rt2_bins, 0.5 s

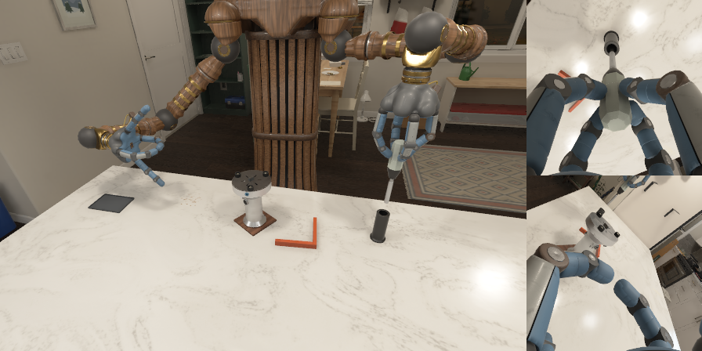R 610 -346 1016, 9 99 -8, 100 -9 0, 8, tips 0 -14 163, 145 0 158, 0 14 163, -146 0 158. L 664 403 1077, 4 -1 -100, 0 100 -1, 27, tips 0 22 178, 21 -5 176, -7 -25 178, -25 4 178. Base. Camera 1384 189 1434, -83 -18 -53, -19 98 -5

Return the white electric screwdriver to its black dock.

0 128 128 128 128 128 128 244 128 128 128 128 128 128 128 128 128 128 128 128 129 129 120 128 128 128 239 128 128 129 128 128 128 128 128 128 128 128 128 128 128 128
